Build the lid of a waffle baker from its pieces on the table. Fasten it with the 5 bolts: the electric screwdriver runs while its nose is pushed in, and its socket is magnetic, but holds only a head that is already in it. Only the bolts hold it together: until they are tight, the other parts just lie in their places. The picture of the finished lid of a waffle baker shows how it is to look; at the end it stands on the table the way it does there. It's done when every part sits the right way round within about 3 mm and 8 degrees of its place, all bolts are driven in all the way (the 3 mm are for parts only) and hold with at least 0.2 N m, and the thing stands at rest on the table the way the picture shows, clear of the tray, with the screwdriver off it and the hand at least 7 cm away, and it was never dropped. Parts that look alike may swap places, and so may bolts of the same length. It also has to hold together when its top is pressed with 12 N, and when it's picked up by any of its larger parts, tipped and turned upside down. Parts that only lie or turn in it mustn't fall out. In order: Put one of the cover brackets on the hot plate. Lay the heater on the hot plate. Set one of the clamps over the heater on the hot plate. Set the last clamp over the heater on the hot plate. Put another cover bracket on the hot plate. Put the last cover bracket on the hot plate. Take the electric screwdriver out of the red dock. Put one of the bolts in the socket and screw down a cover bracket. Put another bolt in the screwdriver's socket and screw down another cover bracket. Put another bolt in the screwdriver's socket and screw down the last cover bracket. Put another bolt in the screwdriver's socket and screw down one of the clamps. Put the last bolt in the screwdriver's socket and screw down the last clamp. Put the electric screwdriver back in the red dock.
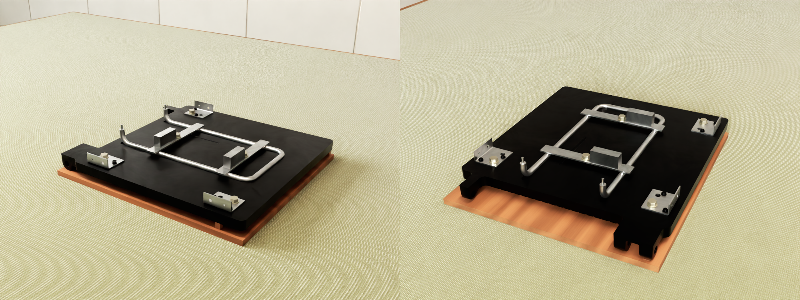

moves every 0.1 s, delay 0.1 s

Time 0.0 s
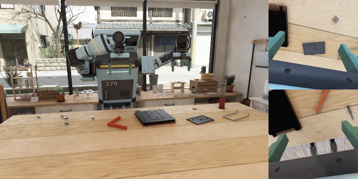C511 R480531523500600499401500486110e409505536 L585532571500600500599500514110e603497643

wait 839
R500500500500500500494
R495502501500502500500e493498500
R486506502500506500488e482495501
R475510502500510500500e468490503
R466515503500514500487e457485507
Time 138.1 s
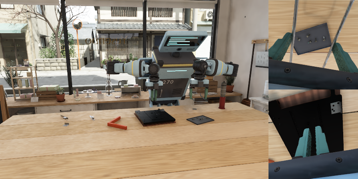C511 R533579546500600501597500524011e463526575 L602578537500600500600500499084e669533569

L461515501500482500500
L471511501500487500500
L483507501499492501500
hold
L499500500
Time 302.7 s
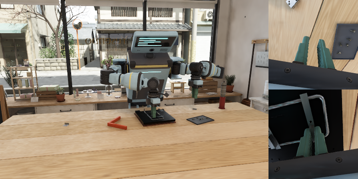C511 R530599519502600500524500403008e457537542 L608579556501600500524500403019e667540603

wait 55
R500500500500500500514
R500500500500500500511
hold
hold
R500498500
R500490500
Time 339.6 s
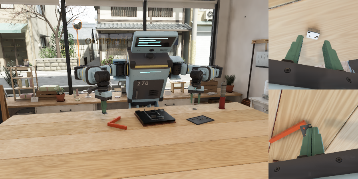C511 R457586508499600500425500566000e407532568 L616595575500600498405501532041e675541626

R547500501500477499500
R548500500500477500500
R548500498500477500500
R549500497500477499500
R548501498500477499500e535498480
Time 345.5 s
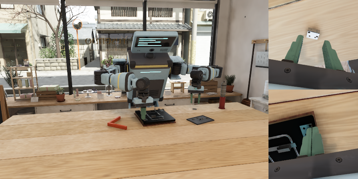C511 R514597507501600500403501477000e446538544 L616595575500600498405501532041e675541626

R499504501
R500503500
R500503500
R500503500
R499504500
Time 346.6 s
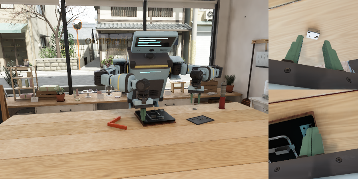C511 R514599508501600500403501477000e446539544 L616595575500600498405501532041e675541626

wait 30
R500500500500500500514
R500500500500499500511
hold
R500494499
R500484499
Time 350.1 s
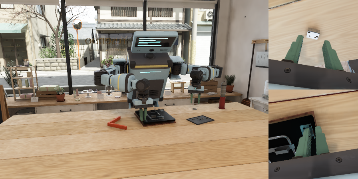C511 R514599508501600500403501476011e446539544 L616595575500600498405501532041e675541626

R500478500
R500478501
R500486501
R500494500
hold
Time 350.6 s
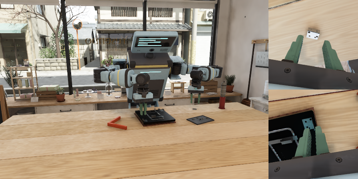C511 R514590508501600499403501476011e445535544 L616595575500600498405501532041e675541626

hold
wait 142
L500501500
L500506500
L500513499
L500518498500501500500
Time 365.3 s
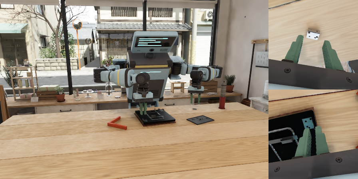C511 R514590508501600500403501476011e445534544 L616597575500600498405501532041e675542626

L499519499
L500515499
L500510500
L500508500
L500507500
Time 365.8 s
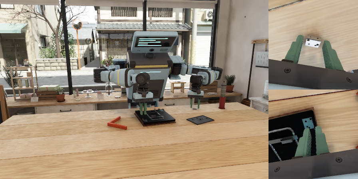C511 R514590508501600500403501476011e445534544 L616604575500600498405501533041e675544626

L500504500
hold
L500500500
L500500500500500500460
hold
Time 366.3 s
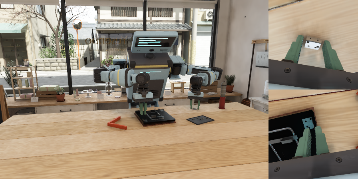C511 R514590508501600500403501476011e445534544 L616606575500600498406501533041e674545626

hold
hold
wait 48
R500495500 L500494500
R500487500501501499500 L500484500
R500482503502503493500 L498472499500497501500
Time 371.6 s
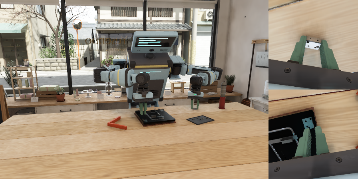C511 R514588508501600500403501476011e445533544 L616604575500600498406501533029e675544626

R499481507504506485505 L495462498500493502500
R499482511508509478500 L490462495500485504500
R499483513510510474500 L484469493501476506500
R499483513511510473500 L481476490502470507500e497494484
R498483513512510473500 L480480489503468508500
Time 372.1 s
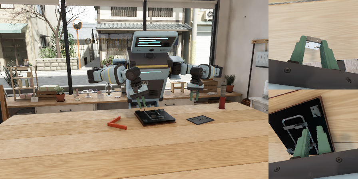C511 R513578512536593509407537492016e428539551 L611586573493600498400494505029e674540621

R498483513514510473500 L480482489504467509500
R498482513515509473503e471517522 L481482490505468508500
R497481514516508473500 L481482491506468508500
R496481514516507473495 L481481490506468509500
R496481513517506473500 L480481490507468509500
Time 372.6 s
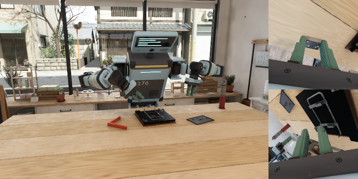C511 R512569519575563518434573518019e415546561 L601577568481598498415482451029e672539615

R495481513517504474500 L479482490508469508500
R495484510514503479500 L479482490510469508500e494494485
R497488507511502485500 L479482490511469509500
R499493504507501490500 L479482489511469509500
R500499502 L480482490512470509500
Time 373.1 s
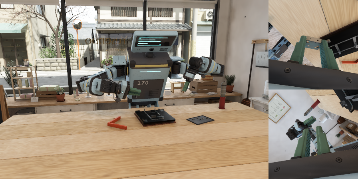C511 R509559524595522522470585544014e408555571 L590567562466594498460484410029e669536607

L481481489513470509500
L481483489514470509500e495493489
L481485490515471509500
L481485491516472509500
L481487492516473509500
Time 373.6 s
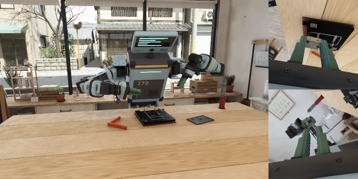C511 R509559525596517523474585546014e408557571 L578557557451587499521510403029e665534599

L480489492517473509500
L480490491518473509500e495496492
L481491490519474510500
L481493490520474510500
L480496490521475509500
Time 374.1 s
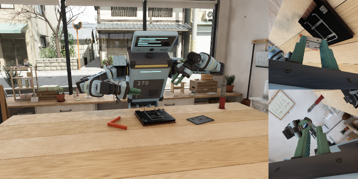C511 R509559525596517523474585546014e408556572 L567551552437578499559547434029e662532594

L480496489521476509500
L480498490522476509500e495499493
L481500491523477509500
L482501491523478510500
L481503491524479510500
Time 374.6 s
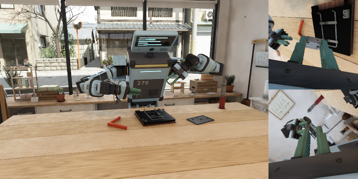C511 R509559525596518523474585546014e408556572 L557550548427568498568572484029e659532590

L481502490524479510500e494502492
Re499499498 L481504490525480509500
L481505490526481509500
L481506491527482510500
L481508491527483510500
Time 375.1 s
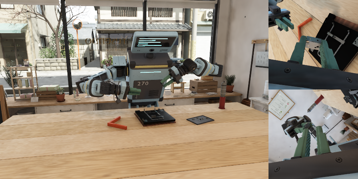C511 R509559525596517523474585546014e408556571 L546552542416554498546574549029e654536585

L486506493520487507500
hold
L499500499
hold
L500500500500500500500
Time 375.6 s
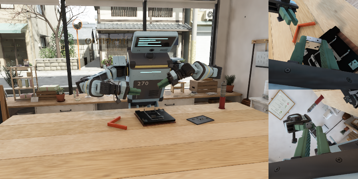C511 R509559525596518523474585546014e408556571 L541554540412548497532563571029e653537583

hold
L499501500502499501500
L492504496512494504500e496501496
R500501499 L485507491523488508500
L481508490528486509500
L481509490529487509500
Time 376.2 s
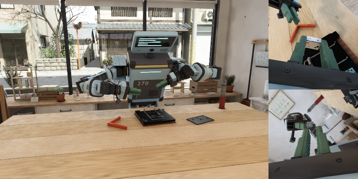C511 R509559524596517523474585546014e408556571 L536556537409542497518546587029e650539580

L481508490529487510500
L482508490529488510500e489509491
L482508490530489510500
L482507491530490510500
L482508491530491509500
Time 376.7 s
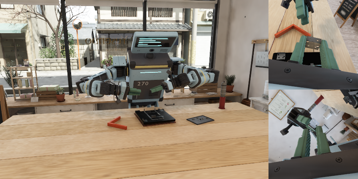C511 R509559524596518523474585546014e408556571 L526560532404527496494492599029e643545575

L483507490529493509500e484521494
L486505492523495507500
L490504495516496505500
L495503498508498503500
hold
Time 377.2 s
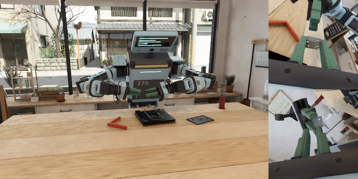C511 R509559524596518523474585546014e408556571 L519563528402518495487452587029e637552573

hold
hold
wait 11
R501500501
R507501503
R514503505500500501500
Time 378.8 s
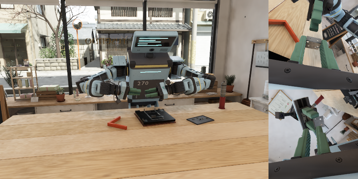C511 R509559525596517523474585546014e408556571 L518563528402517496488450586029e637553573

R516504506500499502500
R515503505
R512503503
R510502503
R506501502
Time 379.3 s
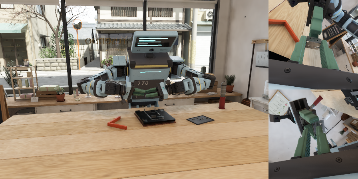C511 R517561527595519524472584546014e411558568 L518563528402517496488450586029e637553573

hold
hold
R500500500500500500486
hold
hold
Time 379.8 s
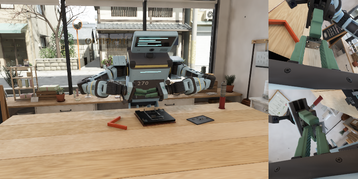C511 R518561527595519524472584546001e412558568 L518563528402517496488450586029e637553573

hold
hold
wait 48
L500500500500500500515
L500500500500500500514
hold
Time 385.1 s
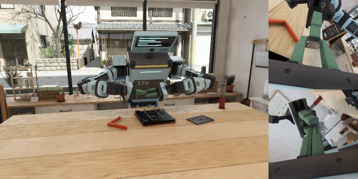C511 R518561527595519524472584546000e412558568 L518563528402517496488450586037e637553573

hold
L502499500
L510498500
L519496502499500499500
L528495504495501496500
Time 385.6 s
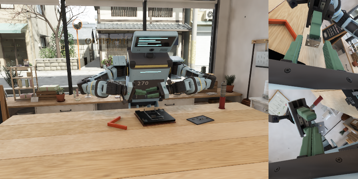C511 R518561527595519524472584546000e411558568 L523563529402517496487450586043e640552575

R500501500501501501500 L533494506490502492500
R499503501505502505500 L531494507484505487500
R498505503510503510500 L526495509479508483500
R497507505515505515500 L524497509477510480500
R497510506520508519500 L524498509477511480500
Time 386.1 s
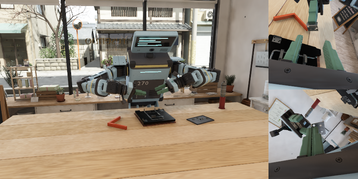C511 R518563528593529523463572559000e410554568 L538560532408540496489483598043e650539581

R496511506522510521500 L524498509477513480500
R495511506522512522500 L524498510479515480500e506472506
R495511505521513522500e498477496 L524498509480516480500
R495511505520515522500 L525497509481517480500
R495509505519516521500 L527498509483519481500
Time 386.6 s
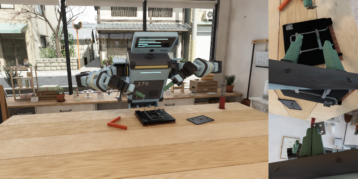C511 R516569531581555519461526588000e409542566 L552559537428569497518524595043e653525584

R495512506519518521500 L529503511485520481500
R495511506518519521500 L531504511486521481500
R494510506517520520500 L534506512487522481500
R494509506515522520500 L537509513488523481500
R494510506514523520500e507481494 L539512515490524481500e508493512
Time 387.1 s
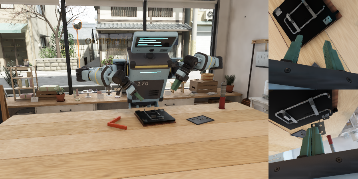C511 R513576534562577515495485599000e411534564 L570562543456590498563533570043e656520589

R494510506513524520500 L542516516492524481500
R493509506512525519500 L544519516494523482500
R494509506510526519500 L545522516496522483500
R495509506508526518500 L543523515497520485500e513504518
R495509506507527518500 L541523515498518487500
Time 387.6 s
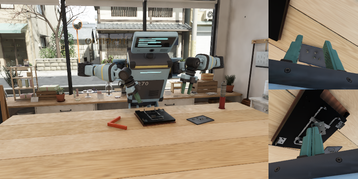C511 R509580537540591510542472586000e415526561 L591571551484599500592516536043e661520596

R494509506506528517500 L537522515500516489500
R493509506504529517500 L529518512501512492500
R493508505502529517500 L520511508500507494500
R493509505500528516500e520486490 L510505504500503497500
R494512505499527514500
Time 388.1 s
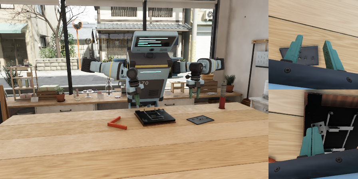C511 R506585541513599504586487549000e423519555 L608580556499600500599500515043e667524604

R496517503499520510500
R498523502499512507500
R499522501499506503500
R500518501e504505497
R500510501
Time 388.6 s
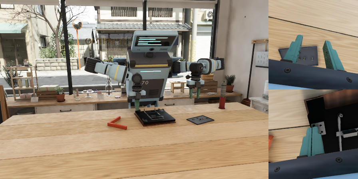C511 R504595542499600500597501524000e431519551 L608580556499600501599500514043e667523605

hold
hold
hold
hold
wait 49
R500502499
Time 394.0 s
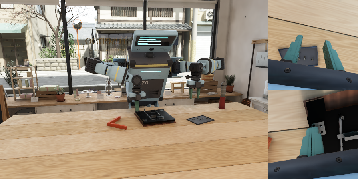C511 R504597542500600500597500524000e432519551 L608580556499600500599501514043e667523605

R500504499
R500505499
R500504500
R500504501
R499503501
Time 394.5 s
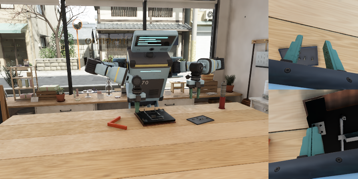C511 R504598542500600500597500524000e432520550 L608580556499600500599501514043e667523605

R500504500
R500505500
R500500500
hold
hold
